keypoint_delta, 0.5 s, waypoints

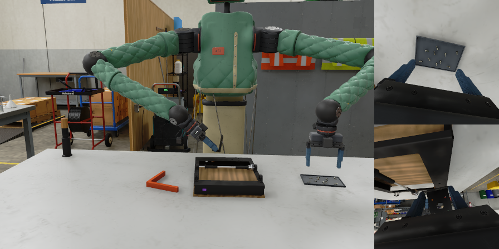R 117 375 1261, 75 66 -8, 1 12 99, 57. L 526 399 1113, 0 100 0, 98 0 -22, 100. Camera 475, 0 21 98, 100 0 0

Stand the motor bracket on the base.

R583515498519482517525466498 L500500500500500501500500500
